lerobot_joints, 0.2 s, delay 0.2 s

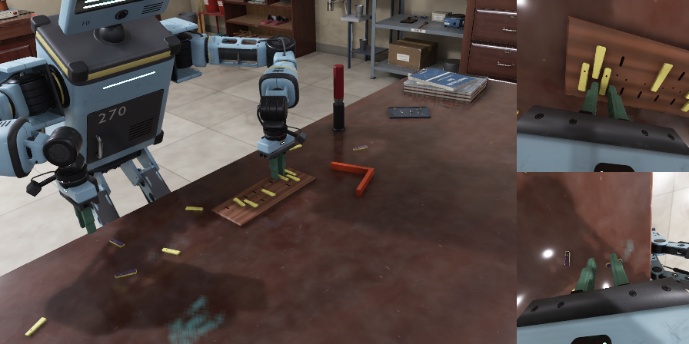R joints 126 66 -100 119 -91 85 -37, 440 -320 102, 0 0 -100, -100 0 0, 26. L joints 115 45 -99 100 -96 78 58, 519 236 25, 0 0 -100, 4 -100 0, 18. Torso joints 360. Base. Camera 1442 -632 731, -67 57 -48, 68 73 -8
{"right_j1.pos": 125.8, "right_j2.pos": 66.4, "right_j3.pos": -100.1, "right_j4.pos": 119.5, "right_j5.pos": -90.7, "right_j6.pos": 84.5, "right_j7.pos": -37.1, "right_grip.pos": 24, "left_j1.pos": 115.0, "left_j2.pos": 45.2, "left_j3.pos": -99.3, "left_j4.pos": 100.1, "left_j5.pos": -96.2, "left_j6.pos": 77.8, "left_j7.pos": 57.8, "left_grip.pos": 16, "t1.pos": 359.8, "forward.pos": 0.0, "left.pos": 0.0, "turn_left.pos": 0.0}

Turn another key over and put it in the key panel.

{"right_j1.pos": 126.1, "right_j2.pos": 66.5, "right_j3.pos": -99.8, "right_j4.pos": 119.6, "right_j5.pos": -90.4, "right_j6.pos": 84.9, "right_j7.pos": -37.1, "right_grip.pos": 24, "left_j1.pos": 118.9, "left_j2.pos": 45.7, "left_j3.pos": -100.0, "left_j4.pos": 101.3, "left_j5.pos": -93.4, "left_j6.pos": 79.3, "left_j7.pos": 58.0, "left_grip.pos": 23, "t1.pos": 357.2, "forward.pos": 0.0, "left.pos": 0.2, "turn_left.pos": 0.0}
